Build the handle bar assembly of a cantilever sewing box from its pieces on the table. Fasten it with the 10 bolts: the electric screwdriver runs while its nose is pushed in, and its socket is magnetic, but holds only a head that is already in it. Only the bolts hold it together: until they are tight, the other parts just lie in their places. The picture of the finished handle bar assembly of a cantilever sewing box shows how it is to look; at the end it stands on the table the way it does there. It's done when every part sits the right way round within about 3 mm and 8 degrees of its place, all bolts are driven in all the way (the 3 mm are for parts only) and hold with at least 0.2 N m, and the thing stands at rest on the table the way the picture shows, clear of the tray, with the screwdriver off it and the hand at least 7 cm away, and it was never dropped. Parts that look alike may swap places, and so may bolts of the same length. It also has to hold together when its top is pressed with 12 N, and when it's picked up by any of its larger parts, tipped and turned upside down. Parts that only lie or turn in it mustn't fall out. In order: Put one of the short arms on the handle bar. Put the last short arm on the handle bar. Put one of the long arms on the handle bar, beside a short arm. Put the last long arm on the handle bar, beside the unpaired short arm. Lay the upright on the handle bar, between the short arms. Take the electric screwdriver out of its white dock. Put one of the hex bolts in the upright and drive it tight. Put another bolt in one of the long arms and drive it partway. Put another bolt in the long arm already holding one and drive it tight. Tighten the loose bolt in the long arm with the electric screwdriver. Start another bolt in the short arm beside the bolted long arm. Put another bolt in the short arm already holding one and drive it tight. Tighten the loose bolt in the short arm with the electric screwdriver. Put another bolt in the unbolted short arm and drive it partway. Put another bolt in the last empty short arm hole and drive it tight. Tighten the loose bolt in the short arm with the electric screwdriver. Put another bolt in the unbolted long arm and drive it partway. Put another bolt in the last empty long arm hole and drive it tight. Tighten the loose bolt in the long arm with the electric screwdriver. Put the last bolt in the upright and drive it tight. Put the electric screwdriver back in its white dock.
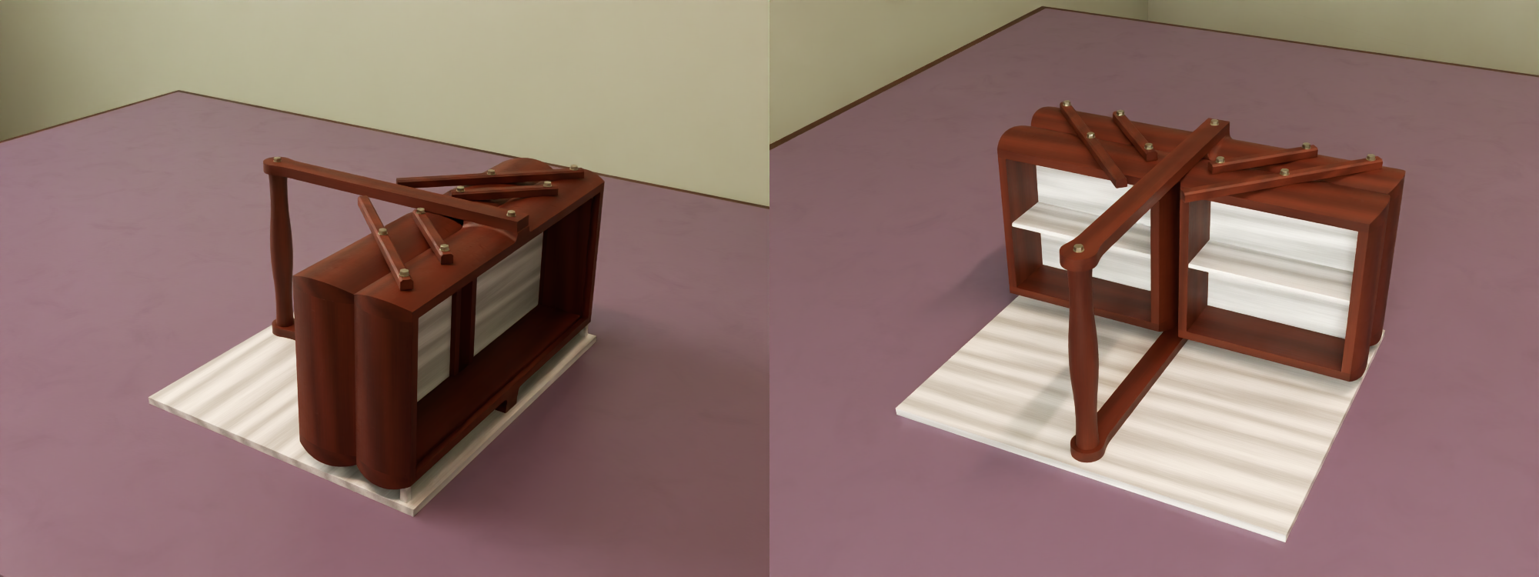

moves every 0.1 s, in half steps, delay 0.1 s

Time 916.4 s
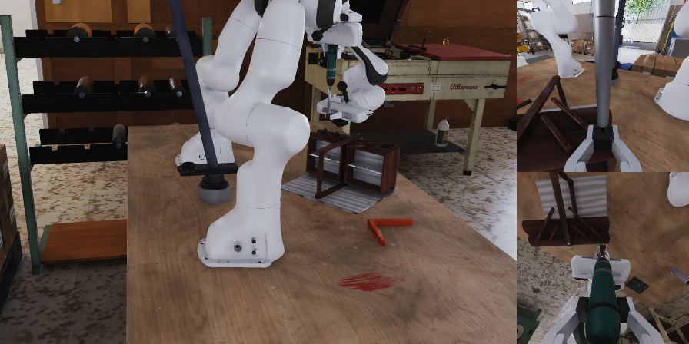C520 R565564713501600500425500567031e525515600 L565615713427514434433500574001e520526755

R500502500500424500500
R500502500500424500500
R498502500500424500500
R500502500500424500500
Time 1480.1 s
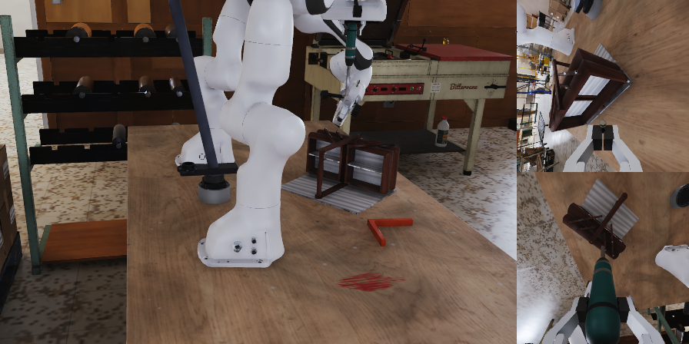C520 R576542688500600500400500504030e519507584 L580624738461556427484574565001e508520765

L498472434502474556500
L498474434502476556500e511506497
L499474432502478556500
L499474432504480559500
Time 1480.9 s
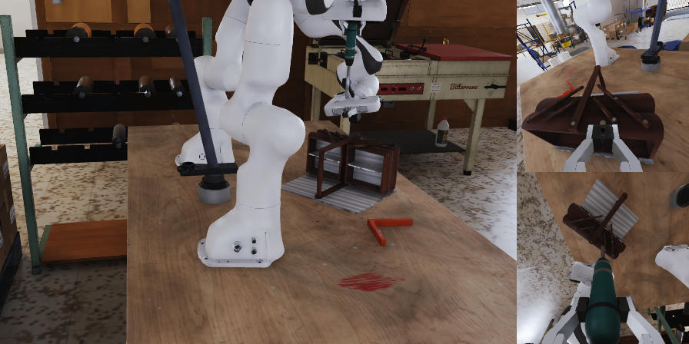C520 R576542688500600500400500504030e519507584 L580613709455524414417524550001e513523761

L483494421500494523500
L476512438500498508500
L478516457500500502500
L486512474
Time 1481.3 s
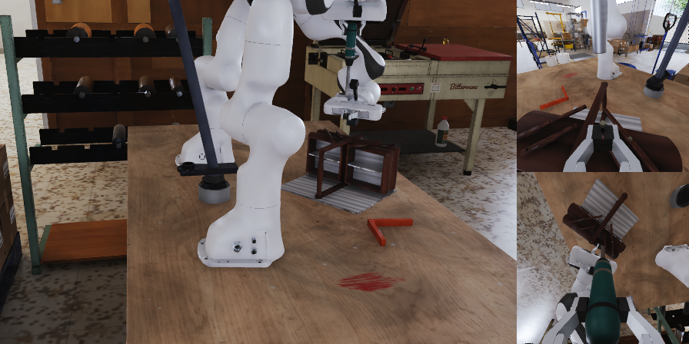C520 R576542688500600500400500504030e519507584 L577610691454514412411500546001e515522757

L495506488
L499502498
hold
hold
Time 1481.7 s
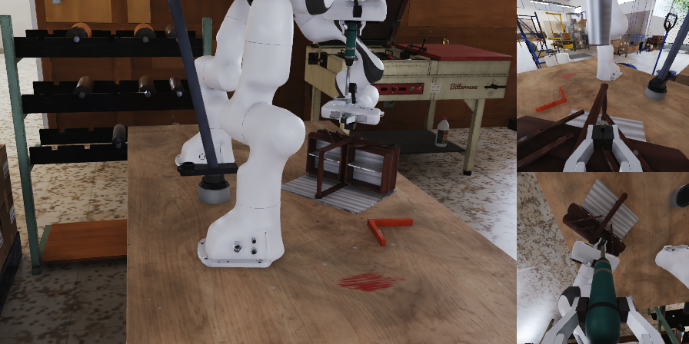C520 R576542688500600500400500504030e519507584 L575612687454514412411500546001e515522756

hold
L500500500
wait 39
R500504500
R498514500
R498528500
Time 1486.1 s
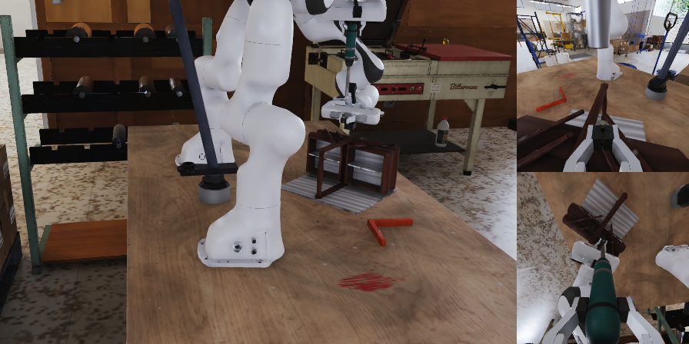C520 R576543688500600500400500504030e519507584 L575612687454514412411500546001e515522756

R498542500
R499550498
R497550497
R499538498
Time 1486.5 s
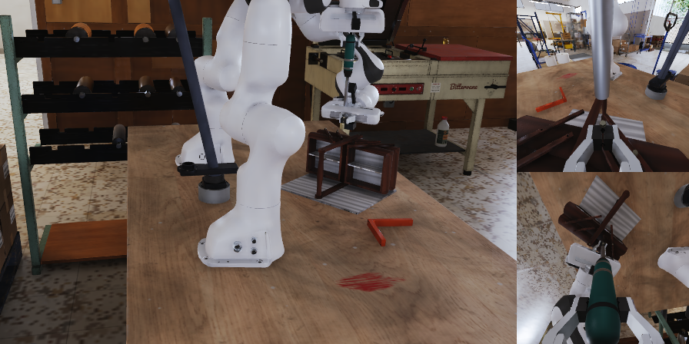C520 R575551688500600500400500504030e518506583 L575612687454514412411500546001e515522756

R498524500
R500510500
hold
hold
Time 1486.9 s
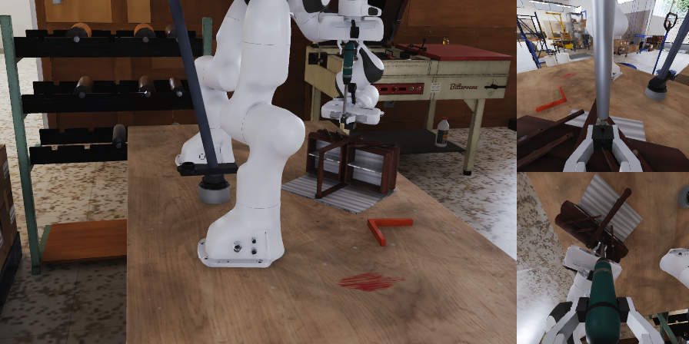C520 R575557688500600500400500504030e517506583 L575612687454514412411500546001e515522756

R500498500
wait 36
R500504500500512500500
R500510500500528500500
R500512500500536500500
R500510500500536500500
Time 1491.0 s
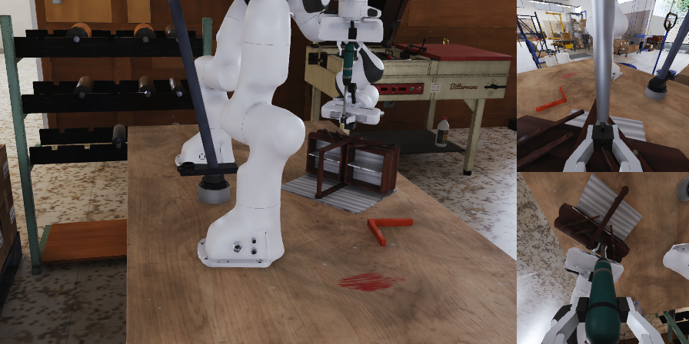C520 R575559688500600500401500514030e517506583 L575612687454514412411500546001e515522756

R500506500500536500500
R500504500500536500500
R500504500500524500500
R500504500500512500500
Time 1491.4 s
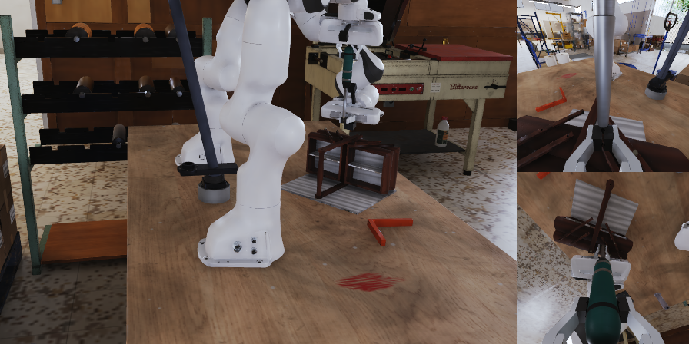C520 R575560688500600500409500541030e517506583 L575612687454514412411500546001e515522756

R500504500500528500500 L500498500
R500502500500556500500
R502502500500544500500
R500500500500488500500
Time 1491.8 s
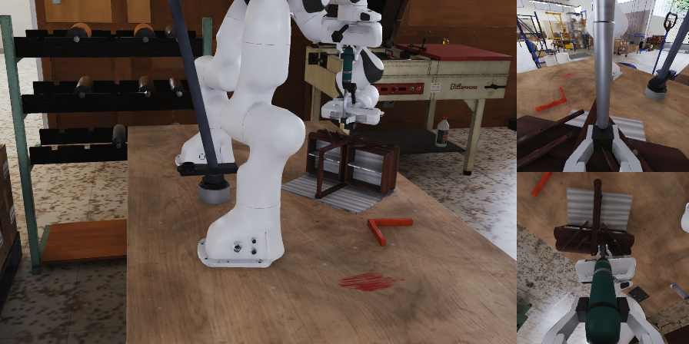C520 R575561688501600500417501556030e517506583 L575612687454514412411500546002e515522756

R500500500500442500500
R500500500500424500500
R500500500500424500500
R500500500500424500500
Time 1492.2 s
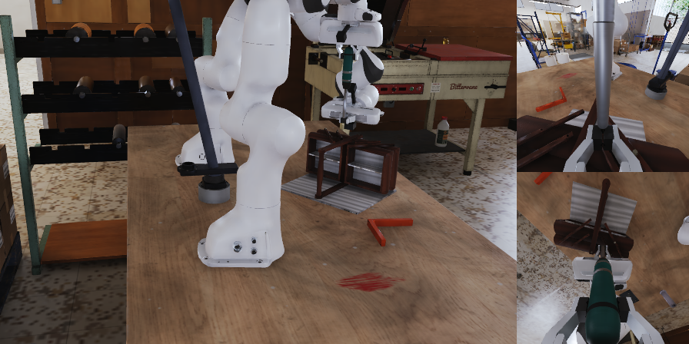C520 R575561688500600500407501537030e517506583 L575612687454514412411500546001e515522756

R498500500500424500500
R498500500500426500500
R498500500500450500500
R500500500500508500500
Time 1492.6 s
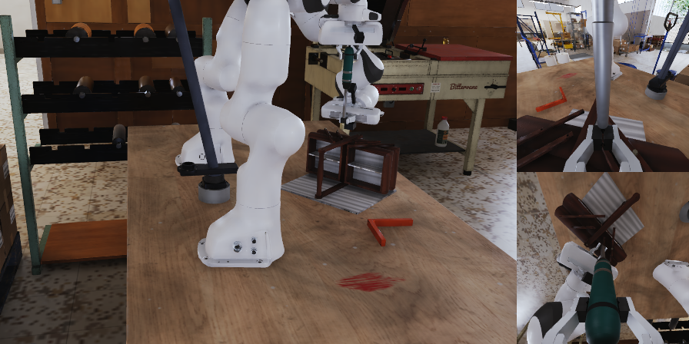C520 R575561688500600500402500481030e517506582 L575612687454514412411500546001e515522756

R500500500500558500500
R500500500500576500500
R500500500500576500500
R500500500500576500500
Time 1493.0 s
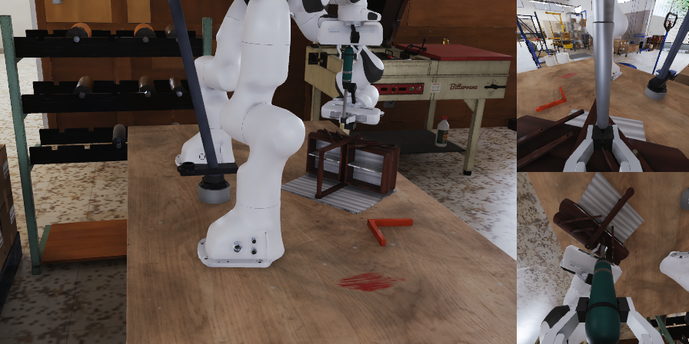C520 R575561688501600500400501508030e517506582 L575612687454514412411500546001e515522756

R502500500500576500500
R502500500500576500500
R502500500501564502500
R500502500500534500500
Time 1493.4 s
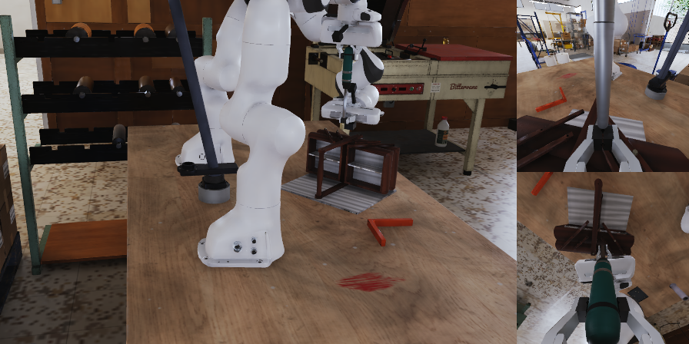C520 R575561688500600500421500561030e517506583 L575612687454514412411500546001e515522756

hold
hold
hold
hold
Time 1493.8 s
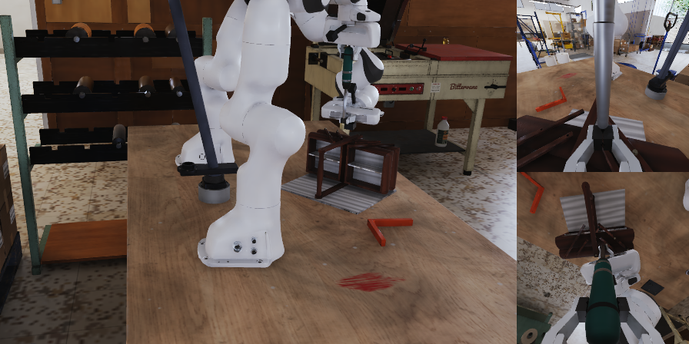C520 R575561688500600500431500572030e517506583 L575612687454514412411500546001e515522756

hold
hold
hold
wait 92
L500500500500500500540
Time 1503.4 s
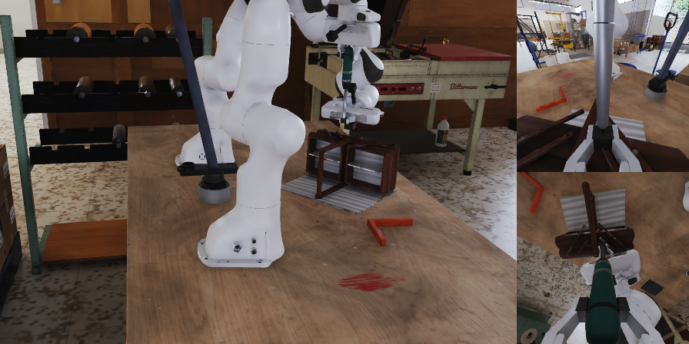C520 R575561688500600500431500572030e517506583 L575612687454514412411500546001e515522756

R500502500500478500500 L500500500500500500540
R500502500500446500500 L500498500500500500540
R500498500502428500500 L500498500500500500540
R500496500502426500500 L500500500500500500526
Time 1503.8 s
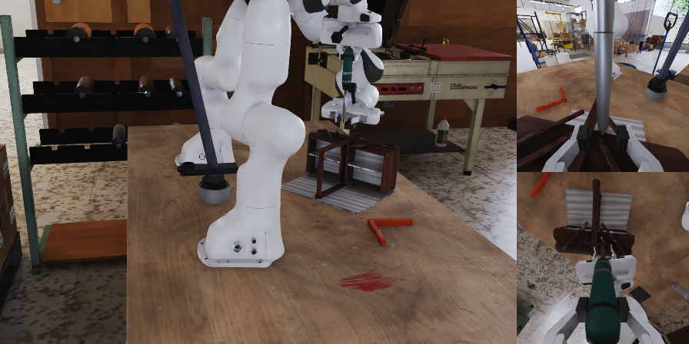C520 R575562688500600500418500558030e517506583 L575612687454514412411500546029e515522756

R500496500500426500500
R500498500498436500500
R500498502500466500500
R498502500
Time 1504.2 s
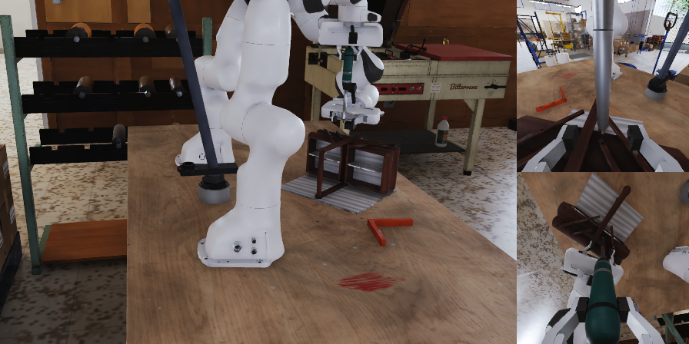C520 R575562688500600499400500505030e517506583 L575612687454514412411500546055e515522756

R495512497500500500500
R494526492
R491542487
R489546487
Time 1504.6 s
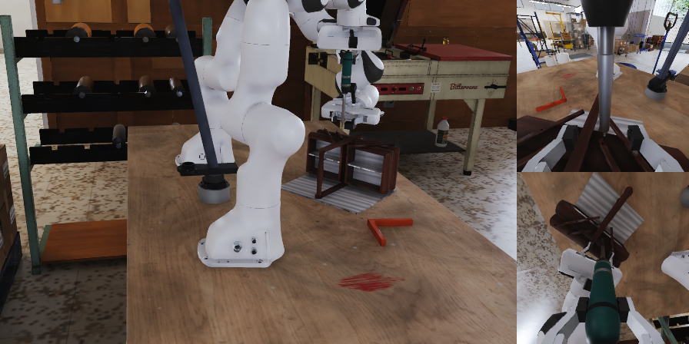C520 R574566687500600500400500504030e517506582 L575612687454514412411500546055e515522756

R490534489
R494520492
hold
R500500500
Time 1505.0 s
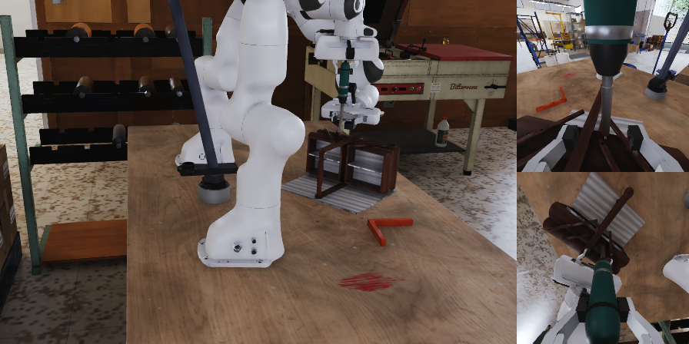C520 R572573685500600500400500504030e515505581 L575612687454514412411500546055e515522756

hold
hold
Le499496487
hold
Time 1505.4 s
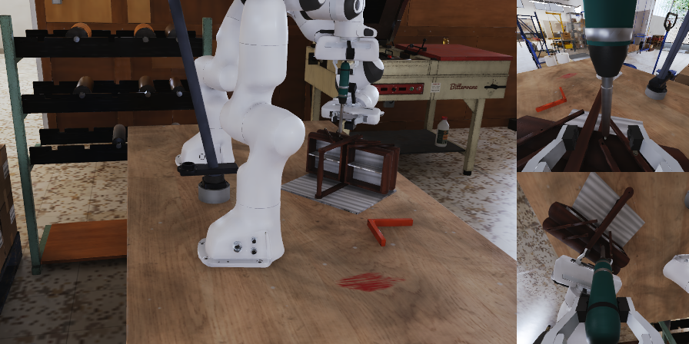C520 R572573685500600500400500504030e515505581 L575612687454514412411500546055e515522756

hold
hold
hold
hold
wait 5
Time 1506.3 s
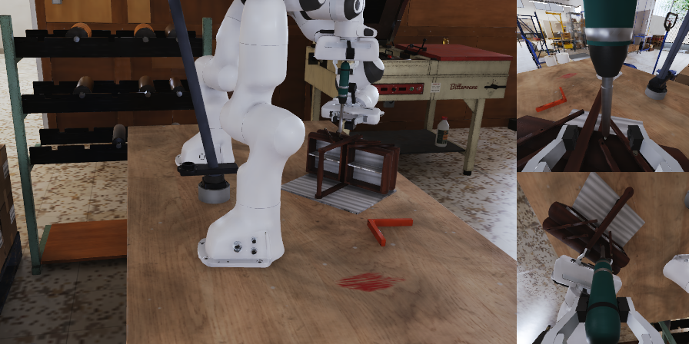C520 R572573685500600500400500504030e515505581 L575612687454514412411500546055e515522754

hold
hold
hold
hold
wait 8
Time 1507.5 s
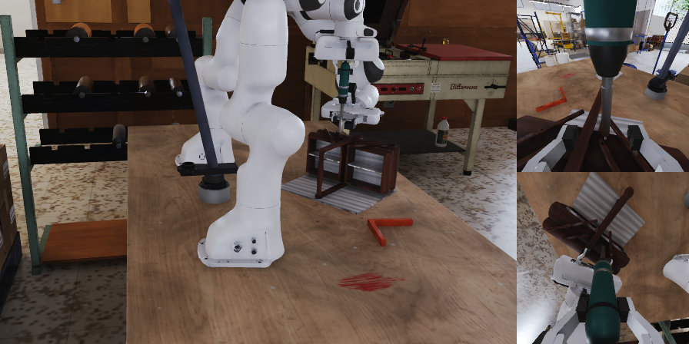C520 R572573685500600500400500504030e515505581 L575612687454514412411500546055e515522754

hold
hold
hold
hold
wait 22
